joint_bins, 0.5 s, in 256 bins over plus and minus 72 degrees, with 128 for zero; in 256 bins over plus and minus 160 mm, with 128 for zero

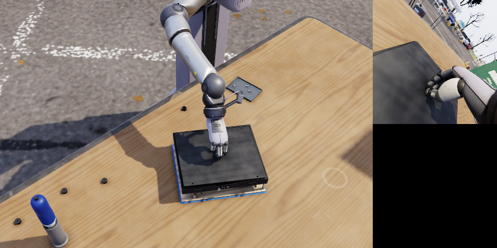R joints 116 72 50 63 -97 -44 32, 549 -563 849, 4 -5 -100, 83 -56 6, 3, tips 13 32 104, 19 47 105, 5 48 104, -8 36 47. Torso joints 656. Base. Camera 984 -1098 1788, -47 44 -77, 67 75 1

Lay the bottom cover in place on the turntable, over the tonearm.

127 128 127 128 128 130 129 0 128 128 128 128 128 128 128 128 128 128 128 128 128 128 128 128
